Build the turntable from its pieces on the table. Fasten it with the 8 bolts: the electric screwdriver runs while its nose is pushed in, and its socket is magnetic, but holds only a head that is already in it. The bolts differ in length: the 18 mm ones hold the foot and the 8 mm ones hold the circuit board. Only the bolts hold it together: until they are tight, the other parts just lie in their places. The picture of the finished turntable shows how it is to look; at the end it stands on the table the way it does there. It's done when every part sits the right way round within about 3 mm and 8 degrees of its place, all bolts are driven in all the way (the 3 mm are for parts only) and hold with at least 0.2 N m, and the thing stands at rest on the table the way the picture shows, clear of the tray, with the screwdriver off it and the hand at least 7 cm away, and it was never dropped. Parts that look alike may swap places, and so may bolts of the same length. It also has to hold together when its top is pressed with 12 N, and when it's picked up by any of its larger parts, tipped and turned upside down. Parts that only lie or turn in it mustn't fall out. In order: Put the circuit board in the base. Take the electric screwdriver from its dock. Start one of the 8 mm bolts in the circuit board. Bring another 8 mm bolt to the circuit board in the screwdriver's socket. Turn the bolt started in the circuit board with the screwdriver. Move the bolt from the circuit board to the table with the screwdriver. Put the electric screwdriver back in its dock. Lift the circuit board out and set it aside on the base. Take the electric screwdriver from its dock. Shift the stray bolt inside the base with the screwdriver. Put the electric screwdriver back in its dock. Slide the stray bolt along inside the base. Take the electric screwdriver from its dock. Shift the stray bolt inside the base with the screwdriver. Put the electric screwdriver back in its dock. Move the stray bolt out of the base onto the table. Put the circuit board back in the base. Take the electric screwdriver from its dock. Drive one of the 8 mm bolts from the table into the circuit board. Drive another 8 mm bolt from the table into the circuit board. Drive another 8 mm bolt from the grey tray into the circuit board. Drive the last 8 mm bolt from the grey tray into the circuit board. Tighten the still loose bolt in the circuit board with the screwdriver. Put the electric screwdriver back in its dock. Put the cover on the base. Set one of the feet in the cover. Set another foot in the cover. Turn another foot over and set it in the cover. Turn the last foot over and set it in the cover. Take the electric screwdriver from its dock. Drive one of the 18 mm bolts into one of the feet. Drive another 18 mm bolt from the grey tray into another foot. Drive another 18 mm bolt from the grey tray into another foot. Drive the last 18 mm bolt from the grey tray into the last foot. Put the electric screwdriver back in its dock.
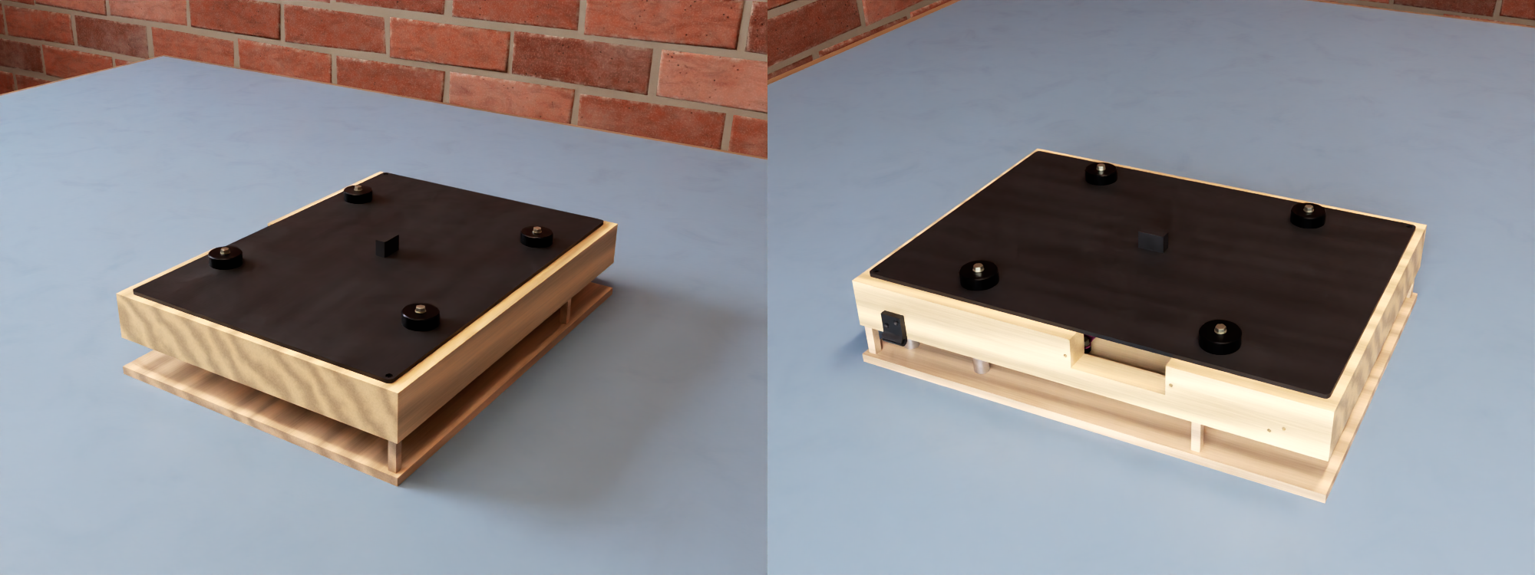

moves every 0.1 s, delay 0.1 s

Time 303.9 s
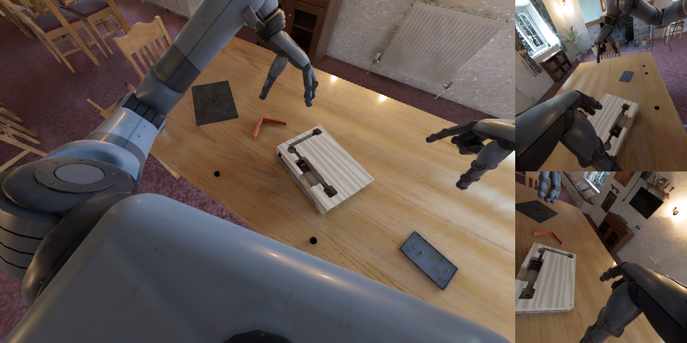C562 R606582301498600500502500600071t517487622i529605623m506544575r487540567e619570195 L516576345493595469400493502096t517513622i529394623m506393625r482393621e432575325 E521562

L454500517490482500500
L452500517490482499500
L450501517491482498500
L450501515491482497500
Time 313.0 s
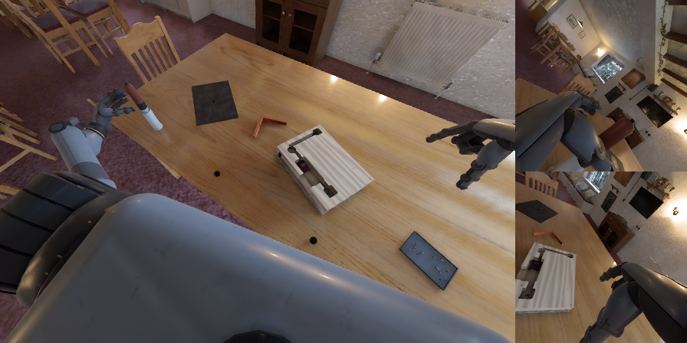C562 R606582301498600500502500600071t517487622i529605623m506544575r487540567e619570195 L372617390577501564564500423096t517513622i529394623m506393625r482393621e411606276 E521562

L524501519
L525500521
L523499520
L520499517
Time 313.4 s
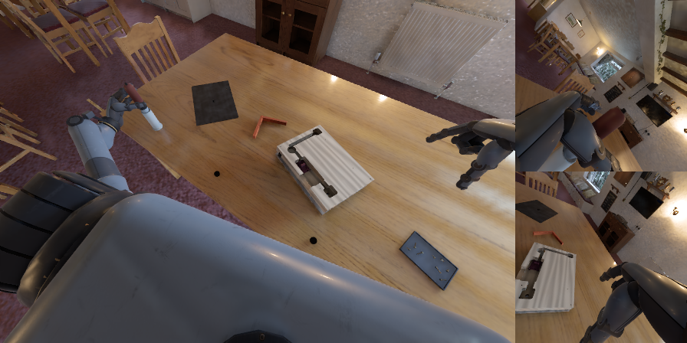C562 R606582301498600500502500600071t517487622i529605623m506544575r487540567e619570195 L382617398577501564564500423096t517513622i529394623m506393625r482393621e415608279 E521562

L516499513
L513499510
L509500506
L505501503
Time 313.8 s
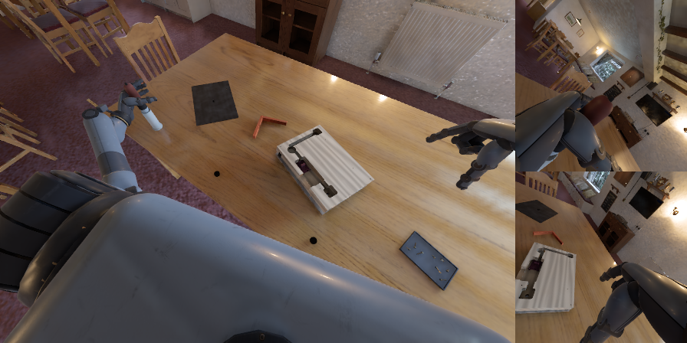C562 R606582301498600500502500600071t517487622i529605623m506544575r487540567e619570195 L389617404577501564564500423096t517513622i529394623m506393625r482393621e418609281 E521562

L502500501500500499500
L501500500
hold
hold
